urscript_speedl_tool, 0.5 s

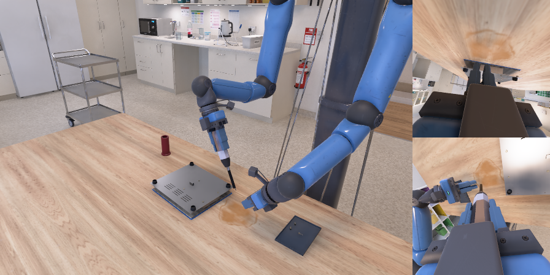R 53 461 867, 30 87 -39, -54 49 68, 33. L 144 629 768, -42 73 54, -76 4 -65, 9. Base. Camera 694, 0 44 90, 100 0 0

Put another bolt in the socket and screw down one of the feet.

speedl(in_tool([0.000, 0.002, 0.033, 0.01, 0.00, 0.00]), a=5) # right
rq_move(193) # right
speedl(in_tool([-0.032, 0.018, 0.027, 0.00, -0.18, 0.07]), a=5) # left
rq_move(229) # left
set_base([0.000, 0.000, 0.000])
